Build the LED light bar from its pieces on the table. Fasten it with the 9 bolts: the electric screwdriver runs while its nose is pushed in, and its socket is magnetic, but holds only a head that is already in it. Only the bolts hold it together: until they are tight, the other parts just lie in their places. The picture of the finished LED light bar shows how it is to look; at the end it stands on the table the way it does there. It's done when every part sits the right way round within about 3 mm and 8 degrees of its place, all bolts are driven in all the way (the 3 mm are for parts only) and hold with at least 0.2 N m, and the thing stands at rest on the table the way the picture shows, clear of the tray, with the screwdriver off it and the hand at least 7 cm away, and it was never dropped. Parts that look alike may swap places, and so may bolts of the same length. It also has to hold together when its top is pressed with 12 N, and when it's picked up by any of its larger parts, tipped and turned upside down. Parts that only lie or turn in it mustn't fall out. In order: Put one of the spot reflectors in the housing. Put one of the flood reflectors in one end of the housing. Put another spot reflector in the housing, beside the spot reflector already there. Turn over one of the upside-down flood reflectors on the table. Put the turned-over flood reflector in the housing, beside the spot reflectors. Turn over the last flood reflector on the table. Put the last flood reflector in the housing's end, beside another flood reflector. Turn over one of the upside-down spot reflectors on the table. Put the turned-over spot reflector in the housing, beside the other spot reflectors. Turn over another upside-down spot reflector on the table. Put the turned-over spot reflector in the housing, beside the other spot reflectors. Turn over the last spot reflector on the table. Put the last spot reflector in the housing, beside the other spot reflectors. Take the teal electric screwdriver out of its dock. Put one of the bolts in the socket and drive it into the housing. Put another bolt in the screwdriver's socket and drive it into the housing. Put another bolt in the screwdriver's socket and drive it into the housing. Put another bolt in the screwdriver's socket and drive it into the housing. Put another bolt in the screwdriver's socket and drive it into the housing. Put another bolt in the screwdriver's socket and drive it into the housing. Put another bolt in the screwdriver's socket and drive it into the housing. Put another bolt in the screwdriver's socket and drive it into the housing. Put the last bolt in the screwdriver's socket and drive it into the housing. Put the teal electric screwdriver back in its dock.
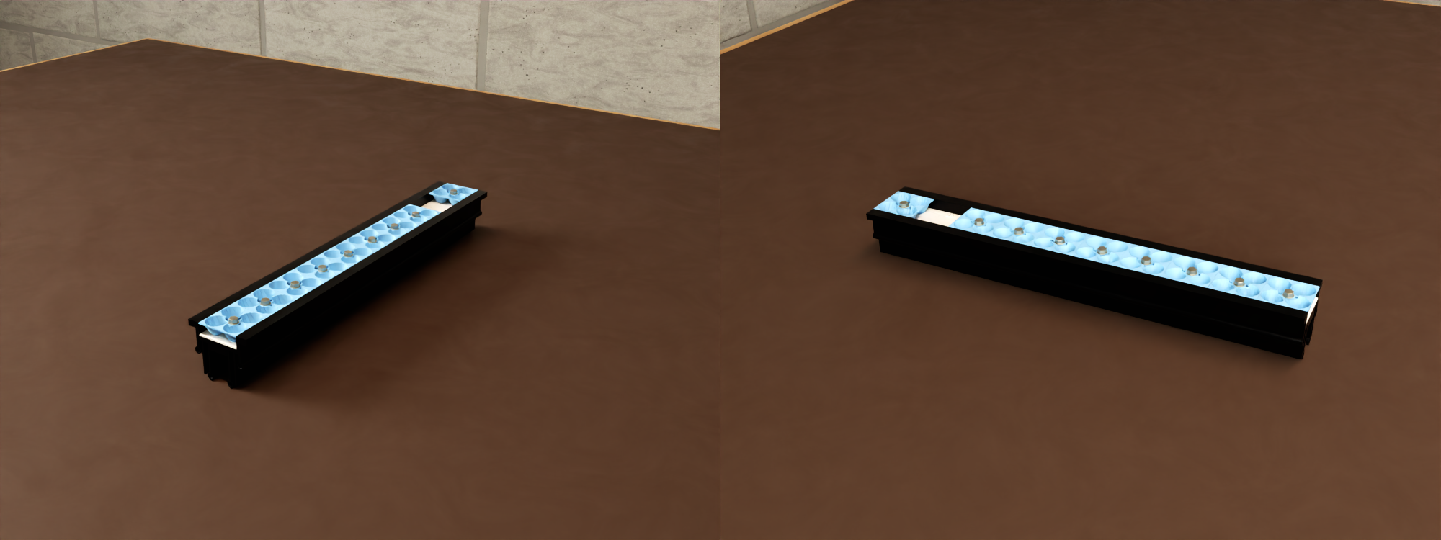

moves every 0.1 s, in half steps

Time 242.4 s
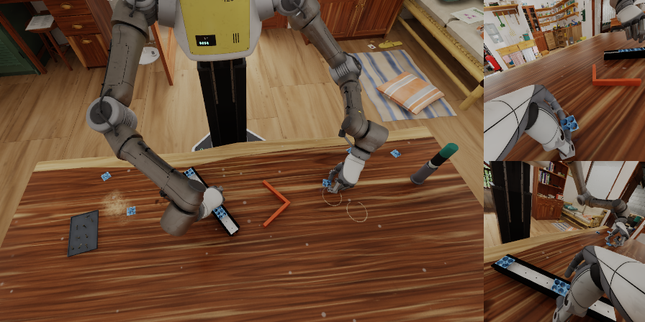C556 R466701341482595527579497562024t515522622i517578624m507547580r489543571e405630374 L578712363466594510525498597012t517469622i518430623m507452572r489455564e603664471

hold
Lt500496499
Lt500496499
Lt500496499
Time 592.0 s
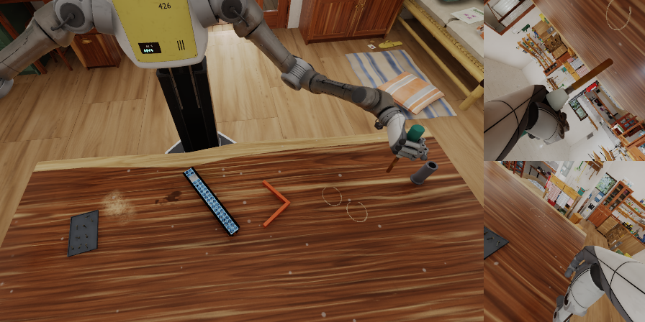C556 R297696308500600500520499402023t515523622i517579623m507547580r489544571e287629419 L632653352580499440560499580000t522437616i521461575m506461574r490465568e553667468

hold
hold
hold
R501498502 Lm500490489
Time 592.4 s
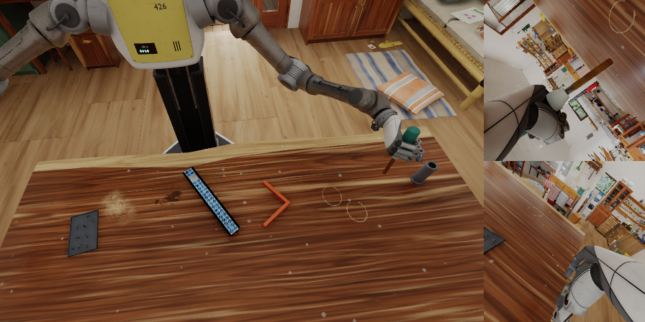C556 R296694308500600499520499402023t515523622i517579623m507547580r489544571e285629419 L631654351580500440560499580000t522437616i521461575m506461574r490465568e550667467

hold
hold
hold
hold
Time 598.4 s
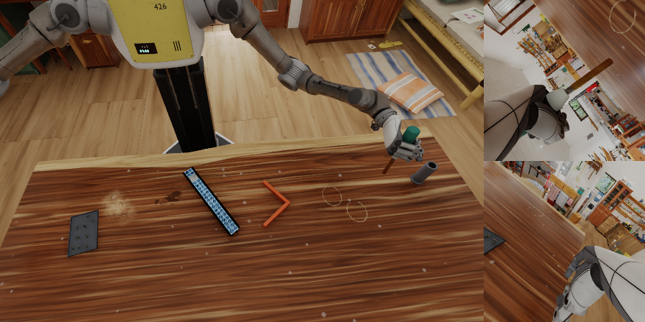C556 R297696308500600500520500402021t515525622i517577623m507547580r489544571e285630419 L631654351580499440560499580000t522437616i521461575m506461574r490465569e550667467

R562520512503510497500t500503500m500500496r500500497
R578524513505512496500t500503500i500497500m500500497r500500497
R585526515505512496500t500502500m500500497r500500497
R589528516505512496500t500503500i500497500m500500497r500500497 Lr500492486
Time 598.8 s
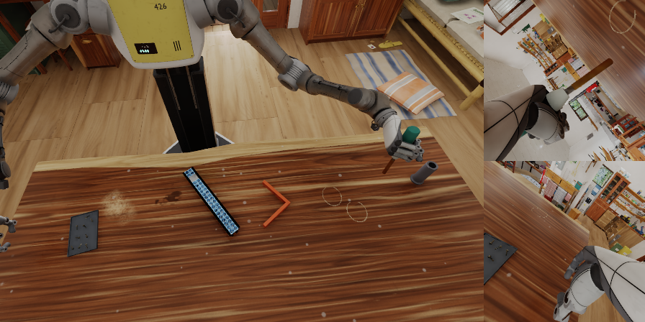C556 R310700310502600502513502401016t516528622i518574622m507547576r489544567e289638419 L631654351580499440560499580000t522437616i521461575m506461574r490465569e550667467

R591528515503512495500m500500497r500501498
R591526515503512495500t500503500i500498500r500501498
R590524518505512494500i500498500
R587522516505512496500t500503500i500498500
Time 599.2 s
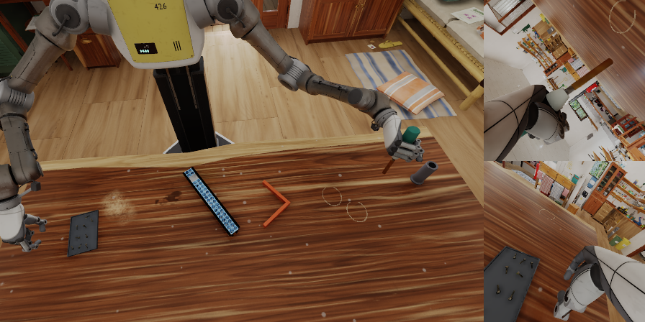C556 R332706314506600505503505400012t517531621i518571622m507547572r489545564e296648418 L631654351580499440560499580000t522437616i521461575m506461574r490465569e550667467

R582522514503510497500i500497500
R566518509501508497500t500503500
R542512506501506497500i500497500
R520506504t500503500r500501500
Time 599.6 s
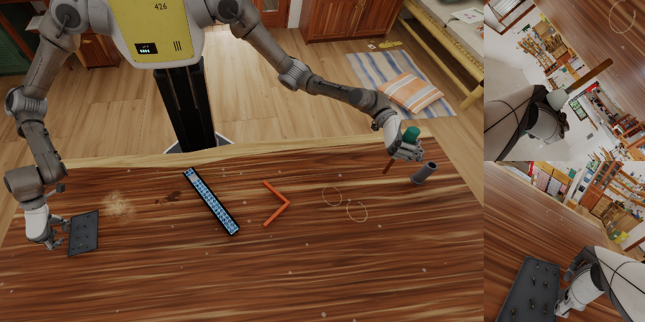C556 R346710316509599506496507400007t517534622i518568623m507547572r489545564e303656417 L631654351580500440560499580000t522437616i521461575m506461574r490465569e550667467

Ri500498500
R501500502t500503500i500498500m500501499
Ri500497500
Rt500502500
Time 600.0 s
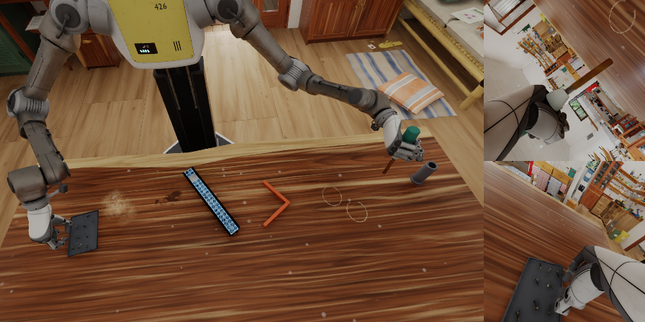C556 R347711316509599507496507400003t518537622i519565623m507548571r489545564e304657417 L631654351580499440560499580000t522437616i521461575m506461574r490465569e550667467

Rt500502500i500497500
Rt500502500
Rt500502500i500498500
Rt500503499i500498499
Ri500497499 Lr499492486
hold
Rt500501500 Lm500490488
Ri500499500
Rt500501500
Ri500499500
Rt500498502i500501502m500500506r500499506
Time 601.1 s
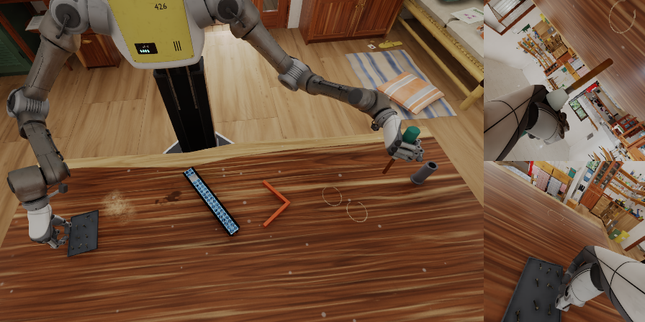C556 R347711316509599507496507400000t518542621i519560622m507548571r489545564e304657417 L631654351580499440560499580000t522437616i521461575m506461574r490465568e550667467

Rm500499505
Rr500499506
Rt500499500m500500502r500499503
Rm500500502
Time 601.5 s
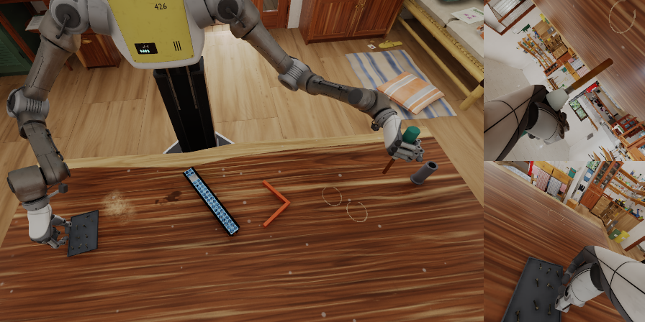C556 R347711316509599507496507400000t518540622i519562624m507547577r489544571e304657417 L631654351580499440560499580000t522437616i521461575m506461574r490465568e550667467

Rm500500502 Lr500492486
Rm500500502 Lm499489489
Rm500500502
Rm500500502
hold
hold
hold
hold
hold
Lm500490489
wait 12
Lr499492486
hold
hold
R501500502
R505506503
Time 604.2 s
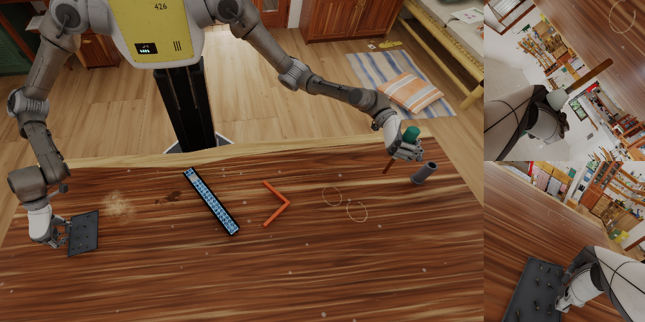C556 R348711316509599507496507400000t518540622i519562624m507547580r489543571e304657417 L631654351580499440560499580000t522437616i521461575m506461574r490465568e550667467

R511514501
R515522501501498497500 Lm500489489
R515524501
R511522503
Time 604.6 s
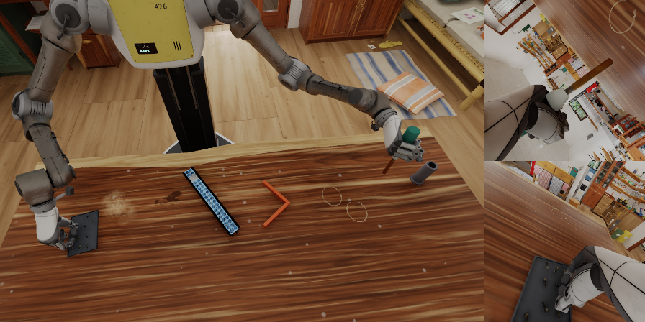C556 R351715316510599508497508400000t518540622i519562624m507547580r489543571e307659416 L631654351580500440560499580000t522437616i521461575m506461574r490465569e550667467

R507516502
R501510502 Lr500492486
R498504501
hold
Ri499501500
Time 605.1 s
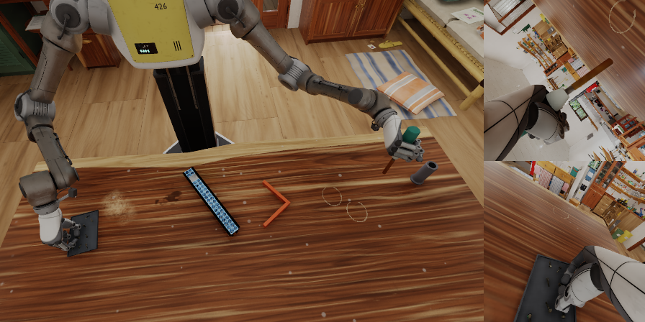C556 R352717316510599507497508400000t518540622i519561624m507547580r489543571e308660416 L631654351580499440560499580000t522437616i521461575m506461574r490465569e550667467

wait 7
R499500503
Rt500501500i500500501
Rt501504500i501496500
Rt501505500i501495500
Rt501505500i501495500
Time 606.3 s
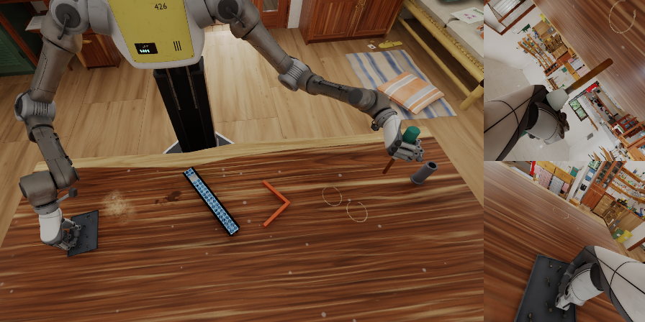C556 R352718316510599507497508400000t518543622i520558624m507547580r489543571e308660416 L631654351580499440560499580000t522437616i521461575m506461574r490465569e550667467

Rt500501499i500499499
R498500501t500504498i500496498m500500498r500500498
Rm500500496r500500497
Rr500500497
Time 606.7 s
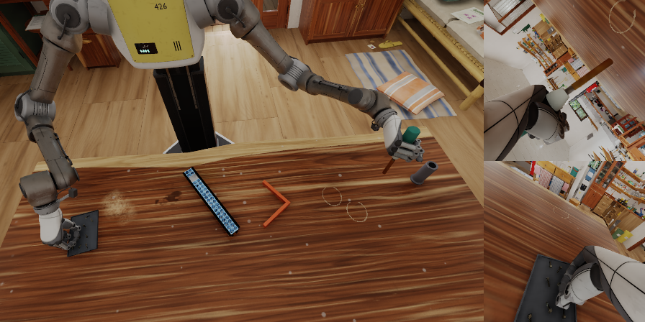C556 R352718316510599507497508400000t519544622i520557623m507547578r489544570e308660416 L631654351580499440560499580000t522437616i521461575m506461574r490465569e550667467

R499500503m500500497r500500497
Rt500504499m500500497r500500497
R499502503t500504499m500500497r500500497
Rt500504499m500500497r500501497
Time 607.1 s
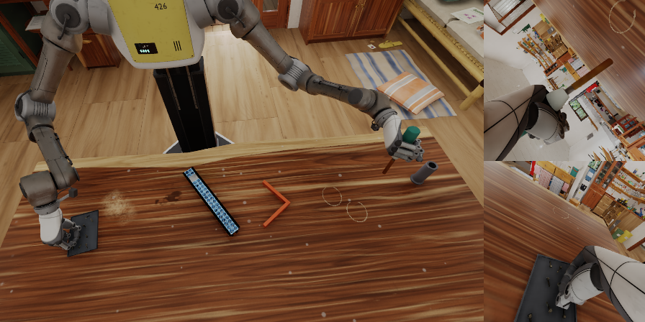C556 R352718316510599507497508400000t519544622i520557623m507547574r489544566e308660416 L631654351580499440560499580000t522437616i521461575m506461574r490465569e550667467

Rt500504499 Lr499492486
Rt500504499
Rt500504499m500501499r500501499
Rt500504499e526528509
Rt500504499
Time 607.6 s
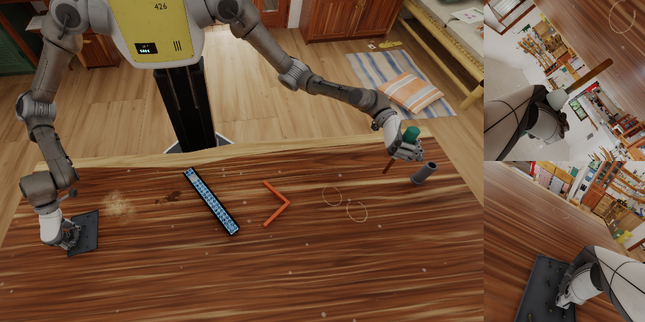C556 R352718316510599507497508400000t519545622i520557623m507548572r489545564e310662417 L631654351580499440560499580000t522437616i521461575m506461574r490465569e550667467

Rt500504499
R496500501t500504499
R496496501t500504499
R496490501t500504499
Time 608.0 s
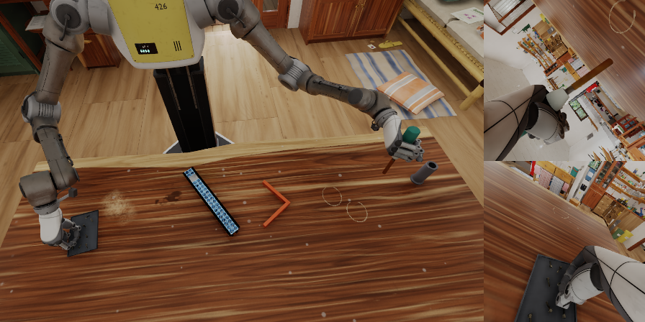C556 R352718316510599507497508400000t519545622i519557623m507548571r489545563e311664418 L631654351580499440560499580000t522437616i521461575m506461574r490465569e550667467

R498484501t500503498
R499484503t500503498
R499490503t500503498
Rt500504499
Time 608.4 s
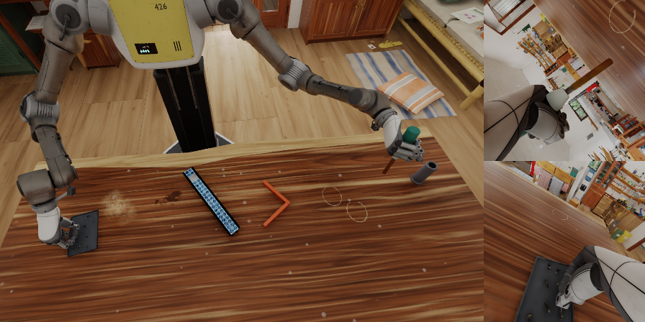C556 R352715316510599507497508400000t519544622i520556623m507548571r489545563e310663417 L631654351580499440560499580000t522437616i521461575m506461574r490465569e550667467

R498498501t500504499 Lr500492486
Rt500504499
Rt500504498
Rt500503498
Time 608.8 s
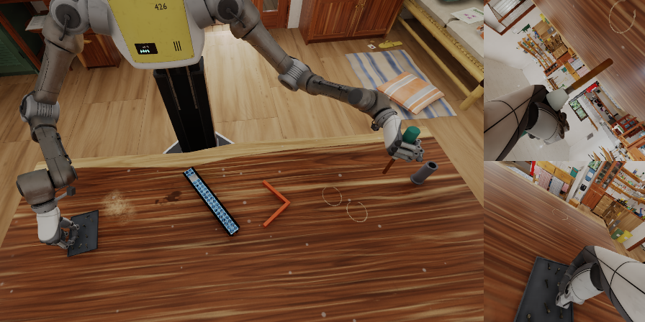C556 R352715316510599507497508400000t519545622i520557623m507548571r489545563e310663417 L631654351580499440560499580000t522437616i521461575m506461574r490465569e550667467

Rt500503498
Rt500504498 Lm500490488
Rt500504498
Rt500504498
Rt500504498
Rt500504498
Rt500504498
Rt500504498
Rt500504498
Rt500504498
Rt500504498 Lm500489489
Rt499504498
Rt499504498
Rt499504498
Rt499504498
Rt499504498
Rt499504498
Rt499504498 Lr499492486
Rt499504498
Rt499504498
Rt499504498 Lm499489489
Rt499504498i500498499
Rt499504498 Li499494483
Rt499504498
Rt499504498
Rt499504498
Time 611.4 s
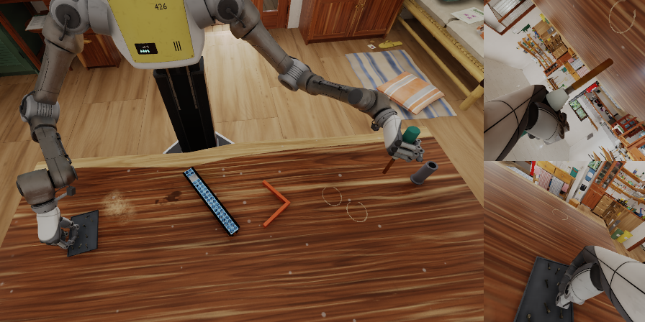C556 R352715316510599507497508400000t519545622i520556623m507548571r489545563e310663417 L631654351580499440560499580000t522438616i521461575m506461574r490465568e550667467

Rt499504498
Rt499504498 Li500493484
Rt499504498
Rt499504498 Lr500492486
Rt499504498
Rt499504498 Lm500490489
Rt499504498
Rt499504498
Rt499504498
Rt499504498
Rt499504498
Rt499504498
Rt499504498
Rt499504498
Rt499504498
Rt499504498
Rt499504498 Lm500489489
Rt499504498
Rt499504498 Li500493485
Rt499504498
Rt499504498
Rt499504498
Rt499504498
R499498503t499504498 L496492501
R501498504499500498500t499504498 L496478501
R504496507498498494500t499504498 L494458500503502501500
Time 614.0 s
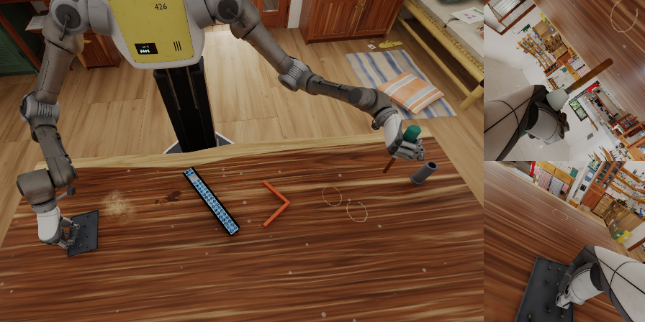C556 R352715316511599507497507400000t519545622i520556623m507548571r489545563e310663418 L631652351580500439561499580000t522438616i521461575m506461574r490465568e550667467

R511490513498498486500t499504498 L491432499505502503500
R514486517498498482500t499504498 L487412498508504504500e518482477
R514486519500498481500t499504498 L477402495506506505500
R516484518500498479500t499504498 L465404494505508503500
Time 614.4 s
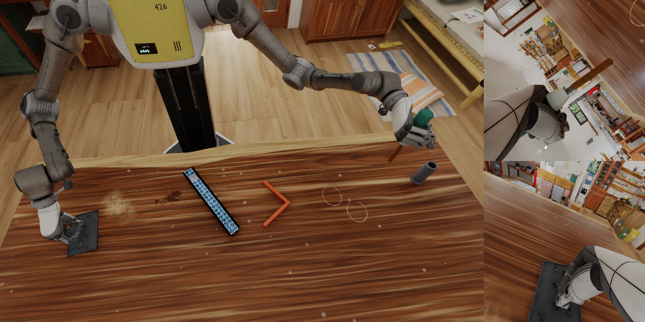C556 R356712319523597507500507400000t519545622i520556623m507548571r489545563e309663421 L627634350577503437563497577000t522438616i521461575m506461574r490465568e554664464

R516486518500498479500t499504498 L446412496503512501500
R516486518500498479500t499504498 L432418496501516502500e516480499
R514486517500498479500t499504498 L424424497501518502500
R514486519500496479500t499504498 L421428496500520500500
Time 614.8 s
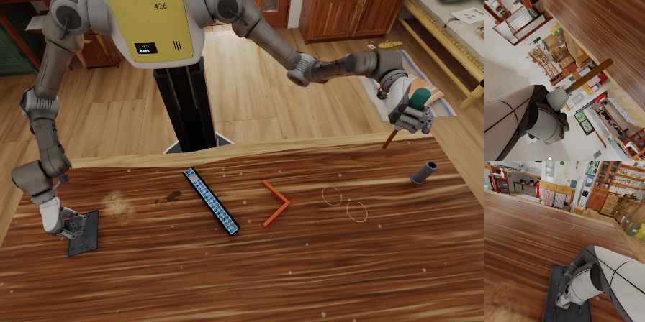C556 R360709323537593507502506400000t519545622i520556623m507548571r489545563e307663425 L613618348570504429571497570000t522438616i521461575m506461574r490465568e558659464

R514486519500496479500t499504498 L419436496500522500500e517480501
R516486518500498479500t499504498 L417448497499526503500
R516486518500498479500t499504498 L411466497497530505500
R518486517500498479500t499504498 L405484499498534507500e506494511
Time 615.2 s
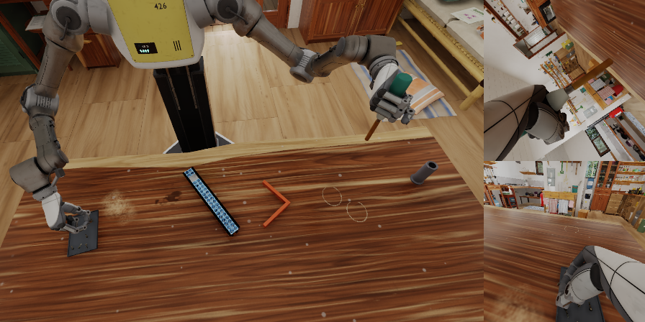C556 R365706326550586507505506400000t519545622i520556623m507548571r489545563e305663429 L594610347556504417583499556000t522438616i521461575m506461574r490465568e561656466

R519486519500498479500t499504498 L399492500498538507500
R519488519500496479500t499504498 L398494501498540507500
R518488517502496479500t499504498 L399494500498540507500
R518488517502498479500t499504498 L399494500500542506500e501500489
